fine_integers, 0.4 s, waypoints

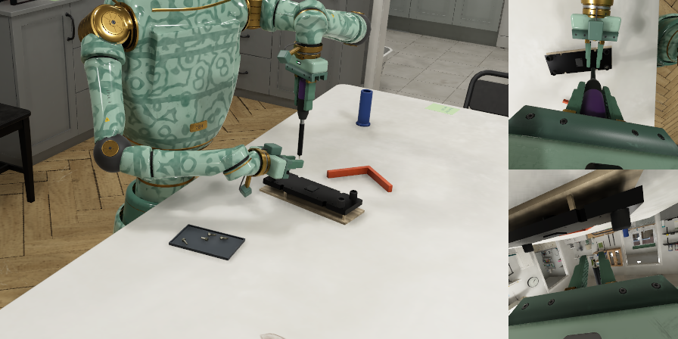R 456 78 95, 0 97 -25, -100 0 1, 20. L 455 93 252, 0 0 -100, -98 17 0, 31. Base. Camera 1615 -1150 851, -66 62 -42, 67 74 5
45550,7847,9533,-13853,14028,10856,1984,45547,9333,25222,20183,-24035,-2,3052,0,0,0

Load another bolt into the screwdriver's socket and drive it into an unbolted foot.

45107,3686,9848,-16554,12367,8423,1984,42604,6119,25519,20188,-24042,-13,31,-1,1,0
